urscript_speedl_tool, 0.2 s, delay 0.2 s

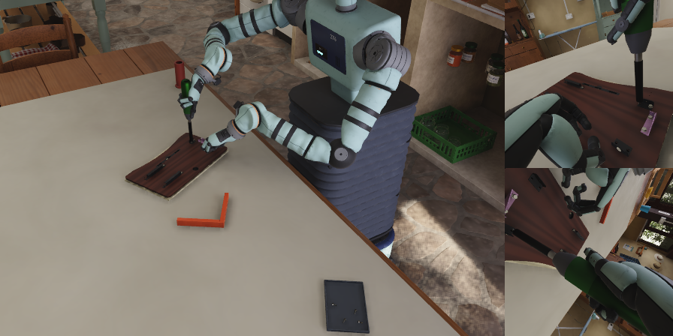R -246 832 1476, -87 49 2, 9 19 -98, 0, tips 57 79 66, 17 29 70, 4 21 56. L -128 963 1408, -25 87 42, 86 -1 51, 5, tips 14 -27 90, 15 -52 91, 5 -36 62. Base. Camera 1003, 0 59 80, 100 0 0

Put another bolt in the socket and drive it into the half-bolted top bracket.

speedl(in_tool([0.006, -0.003, 0.008, 0.00, 0.00, 0.00]), a=5) # right
rq_move(255) # right
set_thumb([0.000, 0.000, 0.000]) # right
set_index([0.000, 0.000, 0.000]) # right
set_middle([0.000, 0.000, 0.000]) # right
speedl(in_tool([0.000, 0.000, 0.000, 0.00, 0.00, 0.00]), a=5) # left
rq_move(240) # left
set_thumb([0.000, 0.000, 0.000]) # left
set_index([0.000, 0.000, 0.000]) # left
set_middle([0.000, 0.000, 0.000]) # left
set_base([0.000, 0.000, 0.00])
